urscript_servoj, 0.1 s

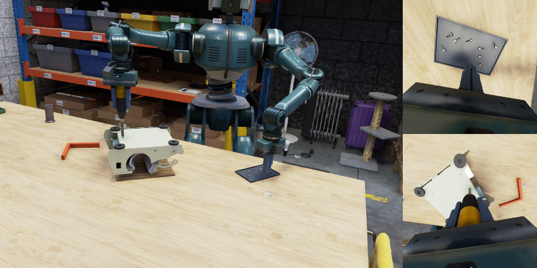R joints 104 55 -108 74 -80 86 18, 531 -398 249, 0 1 -100, -1 -100 -1, 35. L joints 73 23 -96 65 -99 72 -101, 545 148 35, -1 0 -100, -57 82 0, 2. Torso joints 415. Base. Camera 1680 -133 579, -94 2 -35, 0 100 6
servoj([1.8190, 0.9573, -1.8828, 1.2899, -1.3923, 1.5033, 0.3107]) # right
rq_move(175) # right
servoj([1.2693, 0.4004, -1.6816, 1.1331, -1.7336, 1.2509, -1.7605]) # left
rq_move(251) # left
set_torso([0.415])
set_base([0.000, 0.000, 0.0000])

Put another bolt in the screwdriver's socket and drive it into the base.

servoj([1.8225, 0.9575, -1.8851, 1.2959, -1.4022, 1.5033, 0.3172]) # right
rq_move(255) # right
rq_move(254) # left
set_base([0.000, 0.000, -0.0002])
